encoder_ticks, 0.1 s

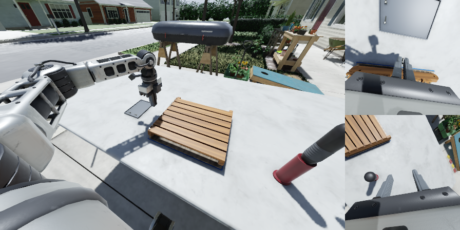R joints 97 61 -61 107 -90 87 -29, 490 -246 301, 56 26 -79, 82 -31 48, 52. L joints 86 58 -84 84 -93 89 114, 505 354 69, 5 -1 -100, 100 -3 5, 6. Torso joints 282. Base. Head 28 40. Camera 115 40 405, 68 36 -64, 47 -88 0
3151,2742,1359,3260,1022,3041,1712,52,3028,2704,1090,2999,988,3065,3347,6,282,0,0,2048,2367,2504

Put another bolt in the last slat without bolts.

3151,2742,1358,3261,1021,3041,1713,52,3006,2726,1128,2993,1080,3043,3327,0,283,0,0,2048,2365,2504
